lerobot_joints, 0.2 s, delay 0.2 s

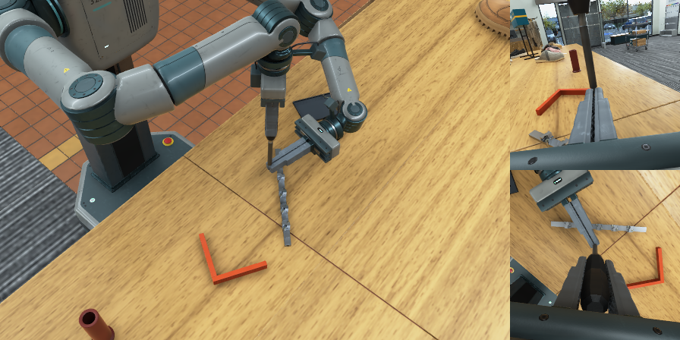R joints 99 14 -83 84 -82 100 34, 628 -2 265, 0 1 -100, 62 -78 -1, 28. L joints 65 31 -85 68 -17 66 -103, 630 9 109, -26 -96 -11, -97 26 0, 2. Torso joints 638. Base. Camera 1058 -569 1020, -39 47 -79, 76 65 0
{"right_j1.pos": 99.1, "right_j2.pos": 13.5, "right_j3.pos": -83.0, "right_j4.pos": 84.1, "right_j5.pos": -82.1, "right_j6.pos": 99.5, "right_j7.pos": 33.5, "right_grip.pos": 22, "left_j1.pos": 65.5, "left_j2.pos": 31.1, "left_j3.pos": -84.9, "left_j4.pos": 68.3, "left_j5.pos": -17.0, "left_j6.pos": 66.0, "left_j7.pos": -103.5, "left_grip.pos": 1, "t1.pos": 637.5, "forward.pos": 0.0, "left.pos": 0.0, "turn_left.pos": 0.0}

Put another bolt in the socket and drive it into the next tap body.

{"right_j1.pos": 99.1, "right_j2.pos": 13.6, "right_j3.pos": -82.9, "right_j4.pos": 84.2, "right_j5.pos": -82.2, "right_j6.pos": 99.4, "right_j7.pos": 33.6, "right_grip.pos": 15, "left_j1.pos": 65.4, "left_j2.pos": 31.1, "left_j3.pos": -84.9, "left_j4.pos": 68.4, "left_j5.pos": -16.9, "left_j6.pos": 65.9, "left_j7.pos": -103.5, "left_grip.pos": 13, "t1.pos": 637.6, "forward.pos": 0.0, "left.pos": 0.0, "turn_left.pos": 0.0}
